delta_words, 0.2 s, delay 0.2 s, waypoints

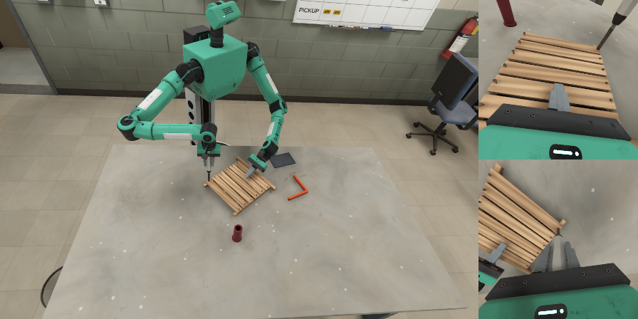R -84 954 859, -1 100 0, -100 -1 -6, 27. L 126 1085 895, -60 56 -57, -69 0 72, 0. Base. Camera 1127, 6 73 68, 100 -8 0

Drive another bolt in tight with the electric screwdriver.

R down 6 cw 1 close 13 L down 9 away 1 tipaway 1 tipright 1 open 1 B500500500
